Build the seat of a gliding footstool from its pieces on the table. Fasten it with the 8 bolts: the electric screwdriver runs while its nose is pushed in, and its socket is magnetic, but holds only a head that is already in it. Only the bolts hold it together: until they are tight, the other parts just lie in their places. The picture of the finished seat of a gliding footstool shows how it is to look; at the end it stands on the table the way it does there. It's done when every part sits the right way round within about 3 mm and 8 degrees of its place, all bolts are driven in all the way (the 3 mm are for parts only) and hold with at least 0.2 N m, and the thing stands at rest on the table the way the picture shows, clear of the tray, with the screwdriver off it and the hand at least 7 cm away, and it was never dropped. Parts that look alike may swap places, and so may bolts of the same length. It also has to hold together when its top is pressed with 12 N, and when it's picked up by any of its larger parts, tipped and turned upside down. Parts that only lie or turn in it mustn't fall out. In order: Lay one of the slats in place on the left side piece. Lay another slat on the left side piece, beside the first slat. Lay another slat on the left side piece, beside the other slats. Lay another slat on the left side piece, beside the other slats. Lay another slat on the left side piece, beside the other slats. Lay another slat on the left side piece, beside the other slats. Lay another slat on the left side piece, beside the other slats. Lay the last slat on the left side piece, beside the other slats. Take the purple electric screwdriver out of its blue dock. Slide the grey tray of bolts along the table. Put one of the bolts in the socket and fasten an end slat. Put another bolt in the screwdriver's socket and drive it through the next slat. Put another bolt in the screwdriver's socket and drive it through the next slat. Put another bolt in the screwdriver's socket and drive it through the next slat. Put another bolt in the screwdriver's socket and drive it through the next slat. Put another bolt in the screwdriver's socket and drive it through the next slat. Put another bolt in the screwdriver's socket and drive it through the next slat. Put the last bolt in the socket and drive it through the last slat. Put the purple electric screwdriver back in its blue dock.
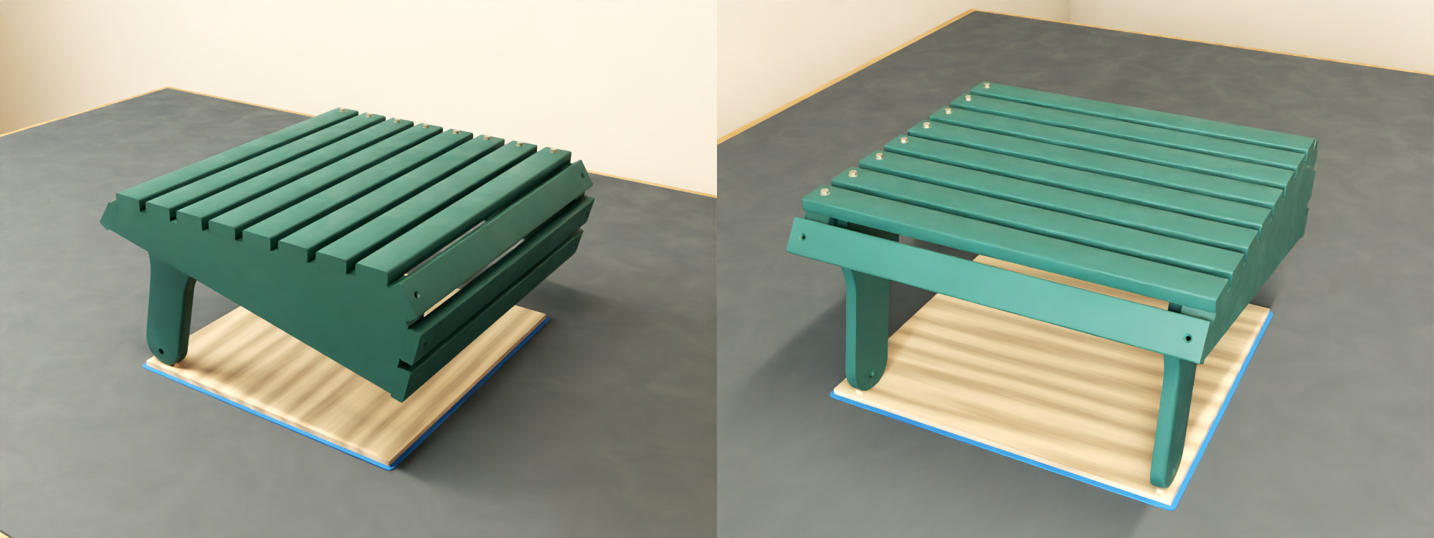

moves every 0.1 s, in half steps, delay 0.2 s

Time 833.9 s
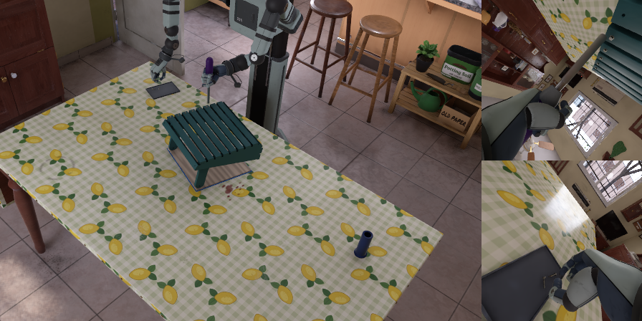C543 R426847762500600500424500435002t515529590i515551591m505536562r492534555e442731799 L488780664464509407593493464000t530447587i517470559m505471558r492473554e557711714

R501500502501540502500 Li501492489
R501500502501540502500
R501500502500538500500 Lm499491492
R501500502500538500500
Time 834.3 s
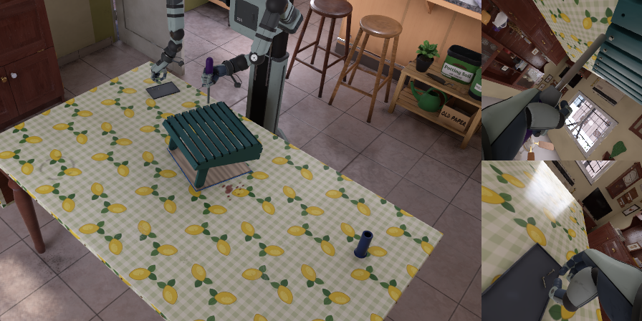C543 R426847762500600500409501458002t515529590i515551591m505536562r492534555e446733794 L488780664464509407593493464000t530447587i517470559m505471558r492473554e557711714

R501502502500536500500 Lr499491490
R501504502500532500500
R501504502500528500500
R501510502500524500500
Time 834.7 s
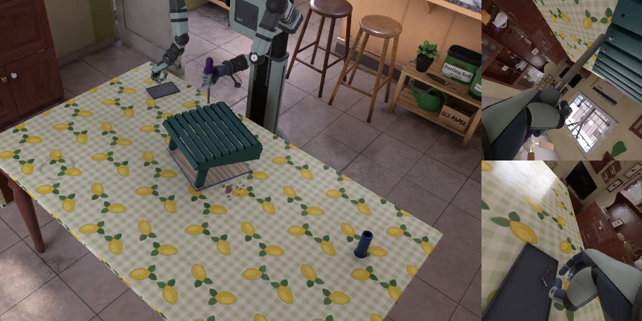C543 R426847762501600500401501484002t515529590i515551591m505536562r492534555e449736789 L488780663464509407593493464000t530447587i517470559m504471558r492473554e557711714

R501516502501516502500
R502522504 Lm500491492
R500524504500502500500
R500514504
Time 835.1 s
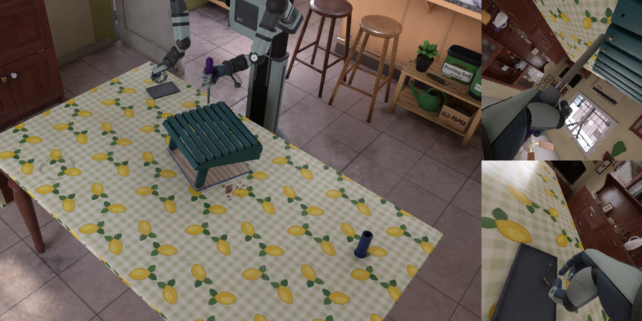C543 R426850762500600500400500501002t515529590i515551591m505536562r492534555e450740786 L488780663464509407593493464000t530447587i517470559m504471558r492473554e557711714

hold
hold
Lm501491493
R501500502 Lr500491490
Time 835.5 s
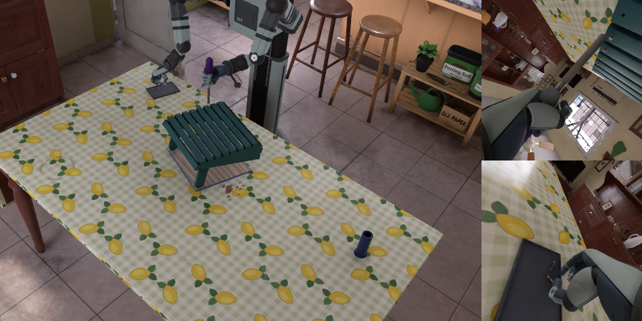C543 R426853763500600501400500502002t515529590i515551591m505536562r492534555e450743785 L488780664464509407593493464000t530447587i517470559m504471558r492473554e557711714

hold
hold
hold
hold
Lm499491492
hold
Li500492489
hold
hold
hold
Lr499492490
hold
Li501492490
hold
hold
hold
Li502492489
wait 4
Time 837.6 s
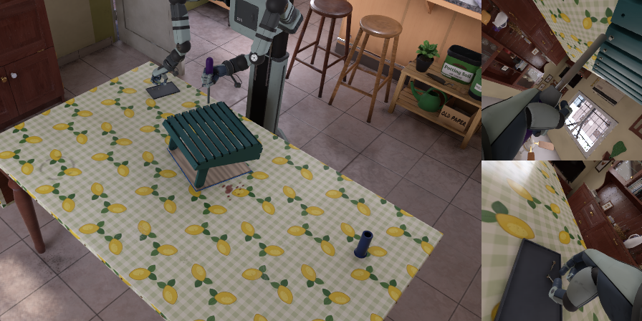C543 R426853763500600501400500502002t515529590i515551591m505536562r492534555e450743785 L488780663464509407593493464000t530447587i517470559m504471558r492473554e557711714

R501502502i500499500
R500508500498496501500
R498514501 Lm501491492
R498516501500496500500
R498512501
R500508500
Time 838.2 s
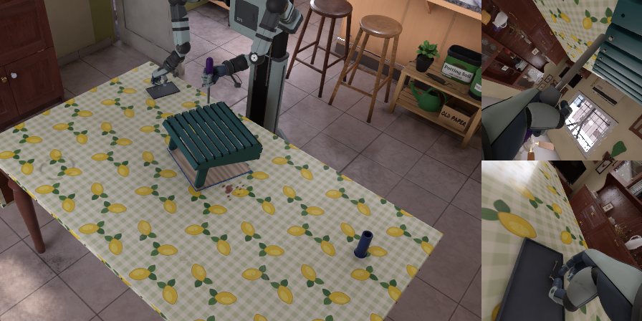C543 R426855762500600500400500500002t515529590i515550592m505536562r492534555e450744785 L488780663464509407593493464000t530447587i517470559m505471558r492473554e557711714

R501508502 Li501492490
R501506502 Lm499491493
R499504503
R499504503
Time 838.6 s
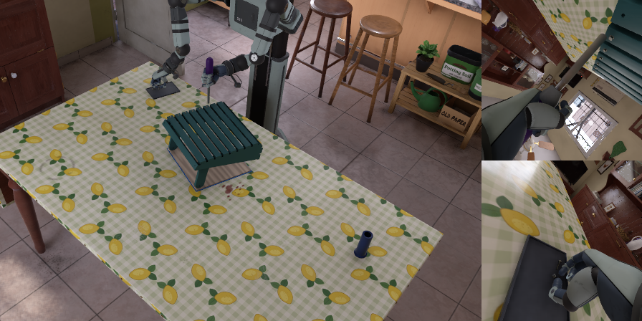C543 R426858762500600500400500499002t515529590i515550592m505536562r492534555e450747784 L488780663464509407593493464000t530447587i517470559m505471558r492473554e557711714

R499506503 Lm500491492
R499506503
R501504502
hold
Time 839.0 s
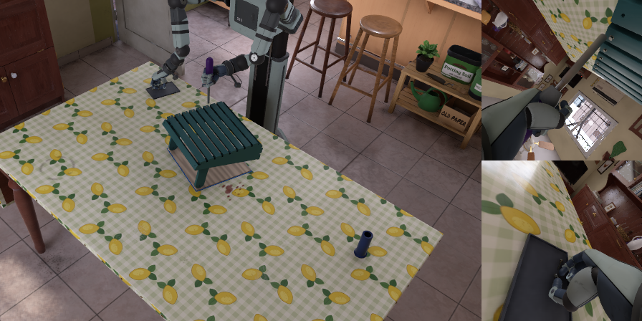C543 R425859762500600500400500499002t515529590i515550591m505536562r492534555e450748784 L488780663464509407593493464000t530447587i517470559m505471558r492473554e557711714

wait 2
Ri500501501
hold
Rt500501500i500499501
Ri500499500 Li500492489
Rt500504498i500496498m500500498r500500498
Rt500505498i501495498m500500497
R502498504r500500497
R502504504t500498501i500502502m500500502r500500502 Li501492489
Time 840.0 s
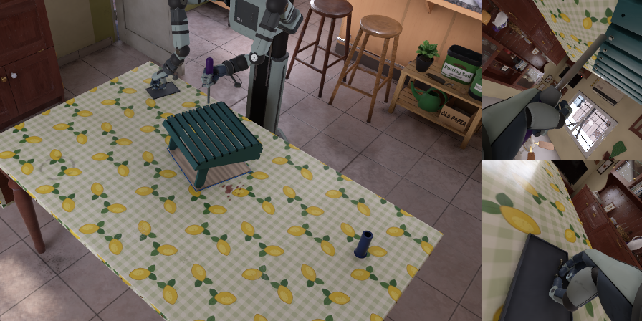C543 R425859762500600500400500499000t515530590i515548591m505536562r492534555e450748784 L488780663464509407593493464000t529447587i516470559m505471558r492473554e557711714

Ri499502502r500500502
Rt500501500i500500501m500500501r500500501
Ri500498500m500500498r500500498
Rt500504499m500500497
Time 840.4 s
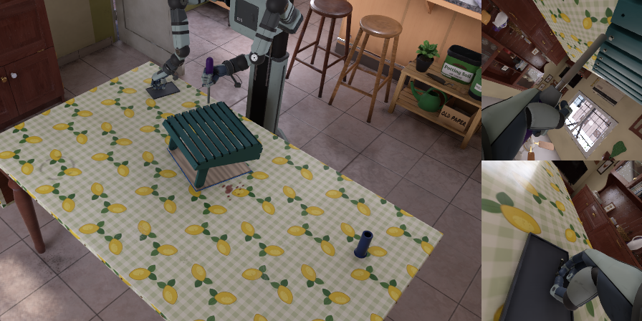C543 R425859762500600500400500499000t515532589i516546590m505536561r492534555e450749784 L488779664464509407593493464000t529447587i516470559m505471558r492473554e557711714

Rt500502499m500500497r500500498
Rt500503499i500498500m500500497r500500498
R502502504r500500498 Li502492489
Rm500500497r500500498
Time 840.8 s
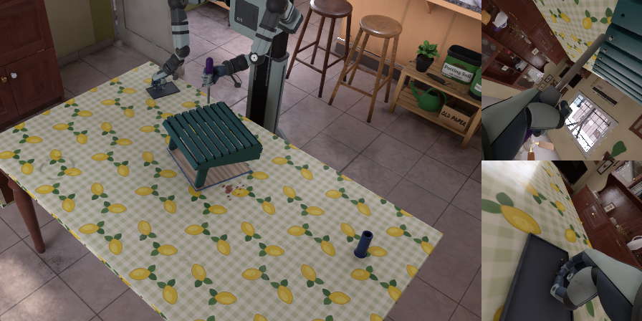C543 R425859762500600500400500499000t515533589i516545590m505536559r492534553e450749784 L488780663464509407593493464000t529447587i516470559m505471558r492473554e557711714

Ri500497499r500500498
Rm500500497r500500498
Rr500500498
Rt501503499m500501498r500501498
hold
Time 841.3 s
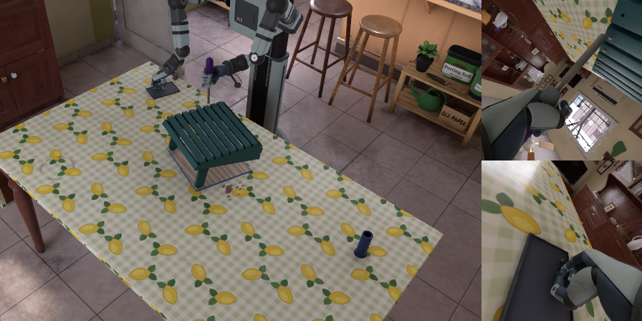C543 R425859762500600500400500499000t515533589i516545590m506536555r492534550e450748784 L488780663464509407593493464000t530447587i517470559m505471558r492473554e557711714

Rm500501499
R502500504t500503499r499501499
R502498504
R502494504 Li501492489
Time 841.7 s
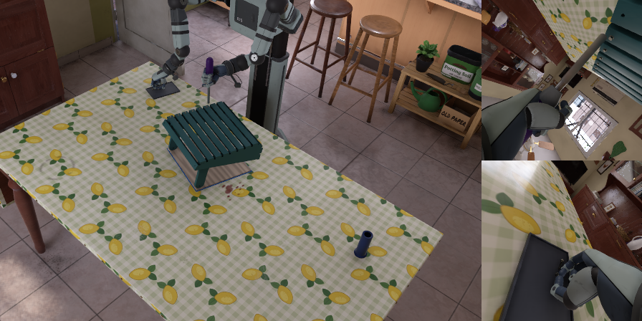C543 R425859762500600500400500499000t515533589i516545590m506538553r492535548e450748784 L488780663464509407593493464000t530447587i517470559m505471558r492473554e557711714

R501492502
R501488502i501496499
R501486502t501503499i501496498
R501482502
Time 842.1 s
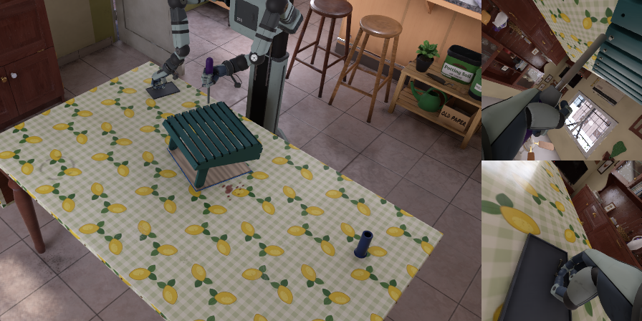C543 R425858762500600500400500499000t515534589i516545590m506538553r491536547e450748784 L488780663464509407593493464000t530447587i517470559m505471558r492473554e557711714

R501482502t500504498
R499488503
Lm499491492
R501498502
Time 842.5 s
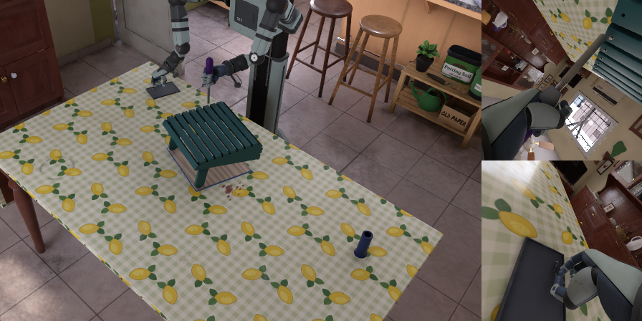C543 R425855762500600500400500499000t515533590i516544591m506538553r491536547e450745785 L488780663464509407593493464000t530447587i517470559m505471558r492473554e557711714

R501498502
hold
hold
hold
hold
Lm500491492
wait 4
Rt501508496i501492495m500500501 L502490504m500491493r499492489
Rt502513492i502488491r500500501 L502474504
